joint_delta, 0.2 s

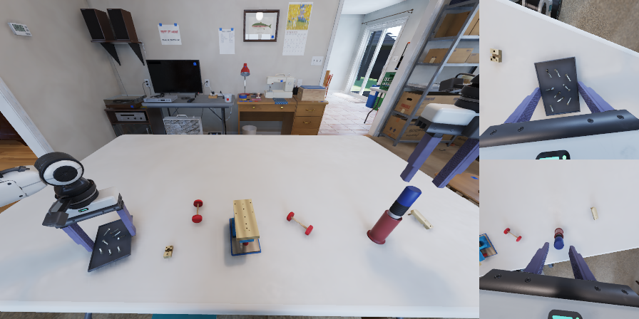R joints 141 60 -130 82 -68 99 36, 458 -441 246, 0 0 -100, -35 -94 0, 52. L joints 78 70 -82 103 85 -88 59, 437 385 31, 0 0 -100, -46 89 0, 96. Torso joints 262. Base. Camera 160 1 492, 84 0 -54, 0 -100 0

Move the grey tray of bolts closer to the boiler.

R501501500501500501500500 L505478495528498498549490 B500500500
